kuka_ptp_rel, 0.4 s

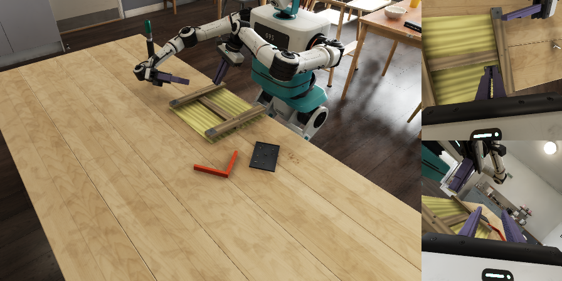R joints 74 34 -95 39 7 104 39, 513 -147 147, -30 94 15, 82 18 54, 52. L joints 99 8 -83 113 -97 84 107, 359 -93 121, 26 -25 -93, -3 -97 26, 6. Torso joints 221. Base. Camera 1138 889 839, -46 -61 -65, -80 60 -1

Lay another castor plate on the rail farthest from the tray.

L: PTP_REL {A1 -1.40, A2 -14.50, A3 -2.06, A4 -12.16, A5 11.13, A6 6.51, A7 1.70}
L: GRIP(0.0)
